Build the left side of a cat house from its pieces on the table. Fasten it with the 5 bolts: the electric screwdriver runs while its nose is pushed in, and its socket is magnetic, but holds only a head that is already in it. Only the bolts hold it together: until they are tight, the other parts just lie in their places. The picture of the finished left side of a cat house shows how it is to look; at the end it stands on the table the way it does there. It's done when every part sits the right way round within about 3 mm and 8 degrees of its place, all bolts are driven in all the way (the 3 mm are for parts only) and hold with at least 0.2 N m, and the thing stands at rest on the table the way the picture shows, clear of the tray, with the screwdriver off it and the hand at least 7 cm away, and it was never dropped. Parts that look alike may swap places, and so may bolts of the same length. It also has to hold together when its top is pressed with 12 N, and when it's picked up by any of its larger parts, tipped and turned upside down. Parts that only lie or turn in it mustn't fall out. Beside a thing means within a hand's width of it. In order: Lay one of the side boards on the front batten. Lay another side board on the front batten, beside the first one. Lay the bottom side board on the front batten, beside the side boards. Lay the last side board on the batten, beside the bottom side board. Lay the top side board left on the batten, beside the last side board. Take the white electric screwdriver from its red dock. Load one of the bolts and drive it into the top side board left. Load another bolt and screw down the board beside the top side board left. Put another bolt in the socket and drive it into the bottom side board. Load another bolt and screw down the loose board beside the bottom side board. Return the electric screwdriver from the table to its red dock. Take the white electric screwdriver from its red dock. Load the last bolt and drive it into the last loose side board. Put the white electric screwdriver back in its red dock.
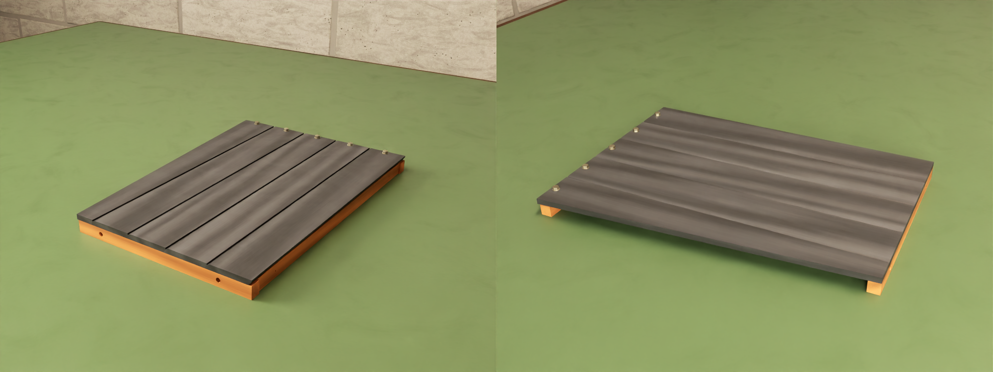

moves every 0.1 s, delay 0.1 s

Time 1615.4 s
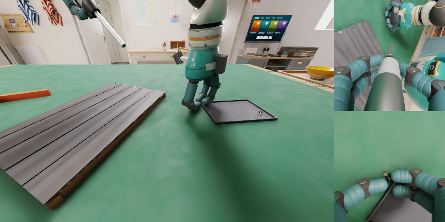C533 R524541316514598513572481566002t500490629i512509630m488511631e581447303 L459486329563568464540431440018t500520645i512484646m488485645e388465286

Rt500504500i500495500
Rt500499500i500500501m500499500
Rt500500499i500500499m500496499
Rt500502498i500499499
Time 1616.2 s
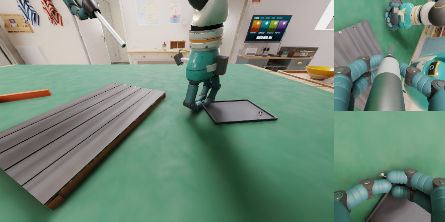C533 R524541316514598513572481566000t500494628i512505629m488509630e581447303 L459486329563568464540431440018t500520645i512484646m488485645e388466286

Rt500502499m500496498
hold
hold
hold
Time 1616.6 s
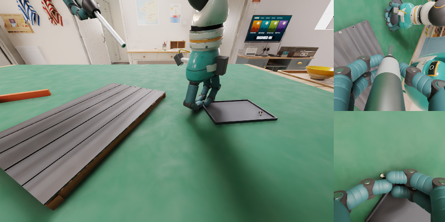C533 R524541316514598513572481566000t500495627i512504629m488509630e581447303 L459486329563568464540431440018t500520645i512484646m488485645e388466286

R499499500t500501500i500499500m500497499
R499495500t500501500i500499500m500499500
R498491500t500498500i500501500m500501500
R498490500t500497500i500503500m500503500
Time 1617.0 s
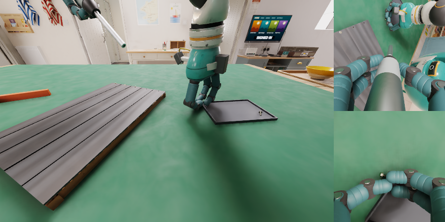C533 R524539316514598513572481566000t500494628i512504629m488509630e581446303 L459486329563568464540431440018t500520645i512484646m488485645e388465286

R500492500t500494501i500507500m500505500
Rt500494501i500507501m500503500
Rt500495501m500501500
Rt500497501i500503501
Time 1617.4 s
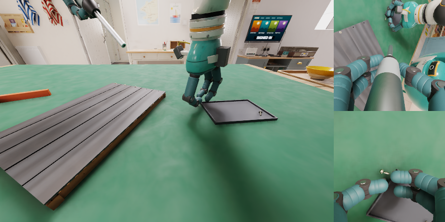C533 R524537316514598513572481566008t500488629i512511630m488513630e581445303 L459486329563568464540431440018t500520645i512484646m488485645e388465286

Rt500498501
hold
hold
Li500524488
hold
hold
hold
hold
hold
hold
hold
hold
hold
hold
Li500524489
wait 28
R500501500499497500500
R500502500498493501500
R501502501498491503500
